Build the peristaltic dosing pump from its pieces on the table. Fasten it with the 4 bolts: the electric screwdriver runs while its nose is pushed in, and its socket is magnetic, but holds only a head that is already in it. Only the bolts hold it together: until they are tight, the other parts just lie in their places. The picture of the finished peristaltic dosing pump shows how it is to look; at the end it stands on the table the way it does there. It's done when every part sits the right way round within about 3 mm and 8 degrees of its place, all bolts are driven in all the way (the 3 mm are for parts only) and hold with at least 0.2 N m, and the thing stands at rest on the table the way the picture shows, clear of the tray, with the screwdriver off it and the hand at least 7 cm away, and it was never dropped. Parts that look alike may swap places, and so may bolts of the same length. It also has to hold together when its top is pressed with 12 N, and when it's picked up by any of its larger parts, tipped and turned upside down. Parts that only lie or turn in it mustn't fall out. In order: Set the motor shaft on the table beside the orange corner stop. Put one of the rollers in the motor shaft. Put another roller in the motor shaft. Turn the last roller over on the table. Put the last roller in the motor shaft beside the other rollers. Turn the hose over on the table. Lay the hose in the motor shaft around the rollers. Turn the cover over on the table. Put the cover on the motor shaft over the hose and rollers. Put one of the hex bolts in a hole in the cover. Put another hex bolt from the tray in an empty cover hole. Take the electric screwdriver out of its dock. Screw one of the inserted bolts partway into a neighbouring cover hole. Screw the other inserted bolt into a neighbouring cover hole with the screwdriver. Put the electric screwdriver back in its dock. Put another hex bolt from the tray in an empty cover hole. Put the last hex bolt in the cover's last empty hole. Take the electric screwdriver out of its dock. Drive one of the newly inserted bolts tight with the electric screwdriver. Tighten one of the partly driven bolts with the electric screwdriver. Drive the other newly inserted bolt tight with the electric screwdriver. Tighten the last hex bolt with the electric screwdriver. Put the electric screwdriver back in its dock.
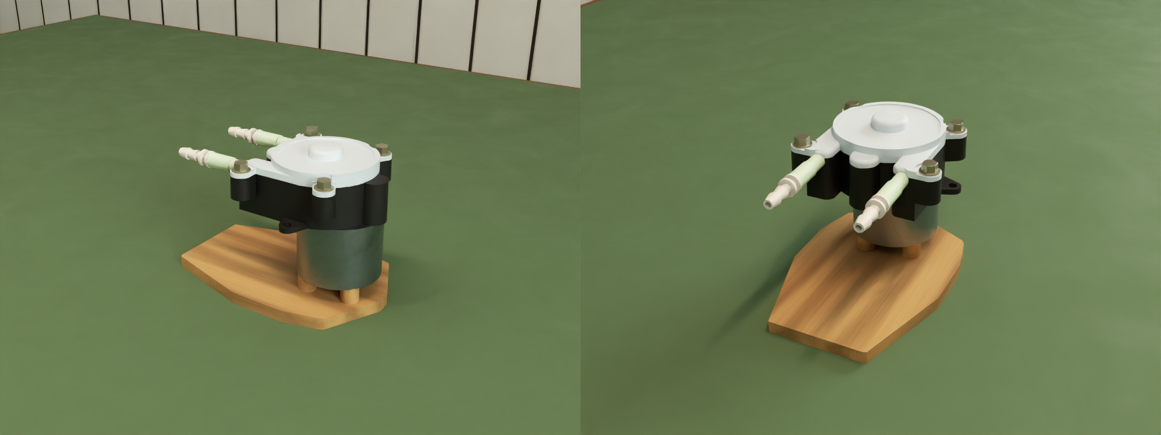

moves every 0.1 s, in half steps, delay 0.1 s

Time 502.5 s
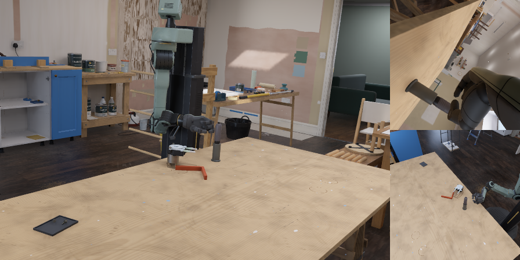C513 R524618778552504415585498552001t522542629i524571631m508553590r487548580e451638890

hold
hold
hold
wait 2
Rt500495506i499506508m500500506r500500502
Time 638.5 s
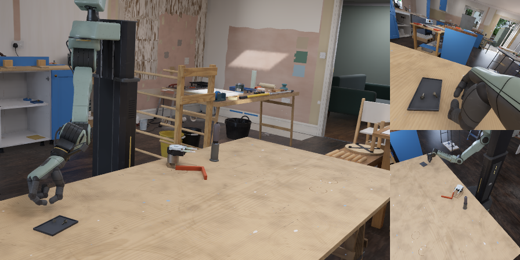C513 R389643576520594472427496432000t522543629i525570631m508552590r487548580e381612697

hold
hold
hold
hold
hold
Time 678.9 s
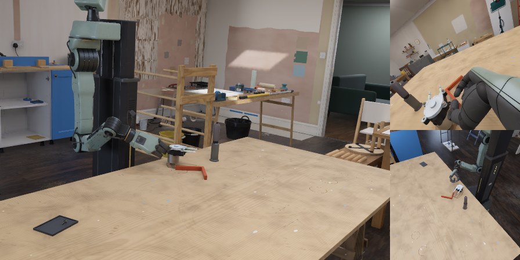C513 R473628717562548562569506427001t522542629i524571631m508552589r487548580e369640764

R492480463492494504500
R488494440487492506500
R484504422485490507500
R483508413484488509500
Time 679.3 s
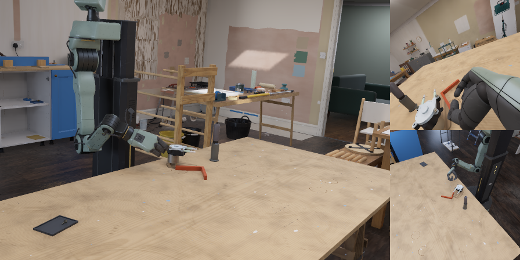C513 R471626707557554561572503430001t522542629i524571631m508552589r487548580e374639756

R483510408483488511500
R483510408481488510500
R483508408481488510500i500499500
R484508406481488510500
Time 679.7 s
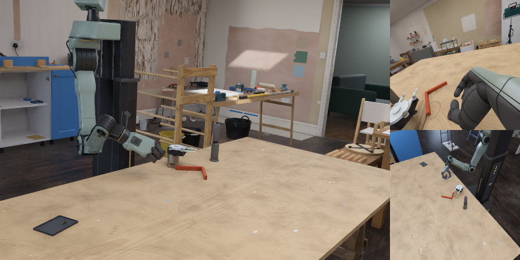C513 R467628686548565559578500437001t522542629i524571631m508552589r487548580e381635739

R484508406479488509500
R485506407480490508500
R485506409481490510500
R485506409481490510500
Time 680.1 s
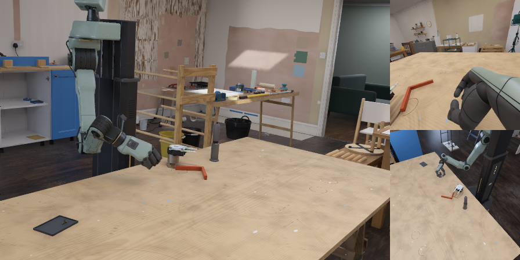C513 R463630665538576553583497445000t522542629i524570631m508552589r487548580e385629722

R485508409481490510500t500501500
R485510409479490509500
R484508411479488509500
R482510410481490510500
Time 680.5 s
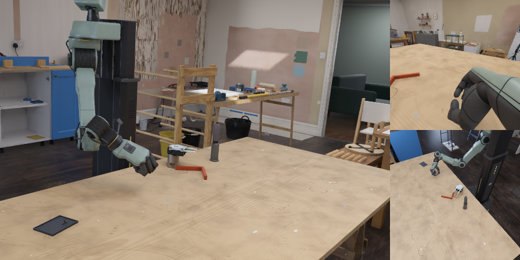C513 R459633644528585545588496453000t522543629i524570631m508552589r487548580e389619707

R481508412482490508500
R483504415480490508500
R485502424482492508500
R488502440485494507500
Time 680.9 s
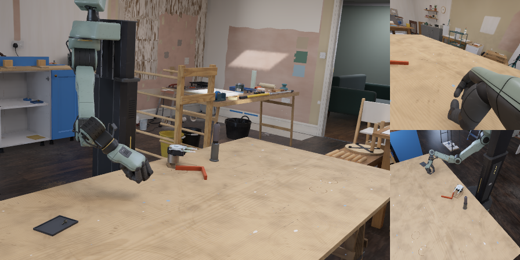C513 R455634625519592536592496462000t522543629i524570631m508552589r487548580e390607693

R492502463490496505500
hold
R501500498
hold
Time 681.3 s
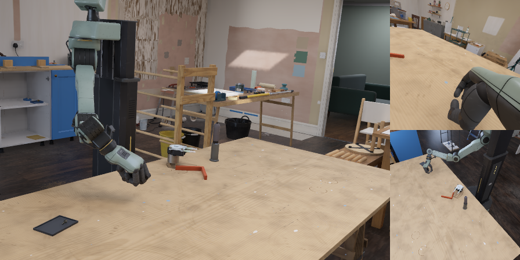C513 R454635618515594531593497465000t522543629i524570631m508552589r487548580e391599687

hold
B503500500
B510500500
B519500499
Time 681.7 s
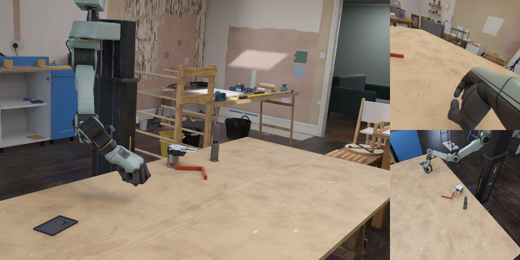C513 R453635617515594531593497464000t522543629i524570631m508552589r487548580e391600687

R495502496 B528500499
B536500499
B544500499
B550500499
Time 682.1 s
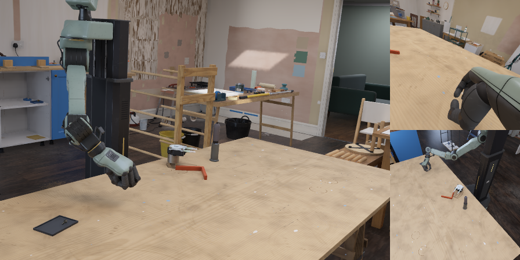C513 R444635606515594531593497464000t522543629i524570631m508552589r487548580e384600678

B555500498
R496500499 B558500498
B560500498
B560500498
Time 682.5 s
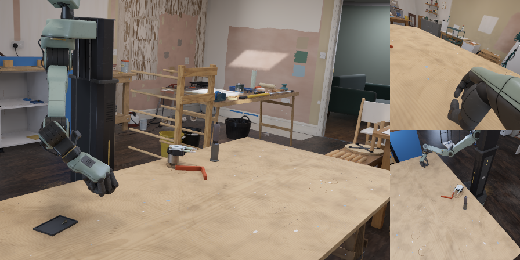C513 R428635586515594531593497464000t522543629i524570631m508552589r487548580e368600659

B558500498
B555500498
B550500498
B544500499
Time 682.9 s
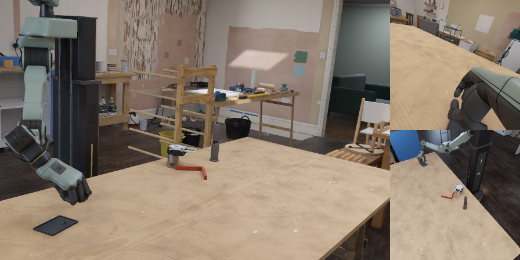C513 R411635566515594531593497463000t522543629i524570631m508552589r487548580e351600639

B537500499
R503498503 B529500499
B520500499
B511500500
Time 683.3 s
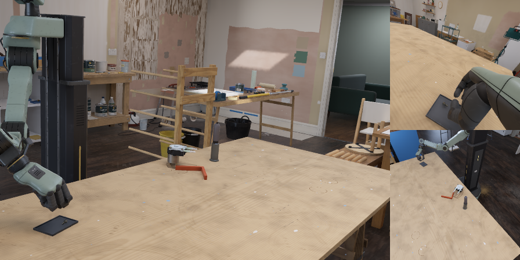C513 R401635554516594531593497463000t522543629i524570631m508552589r487548580e340600626

R505500504
hold
hold
hold
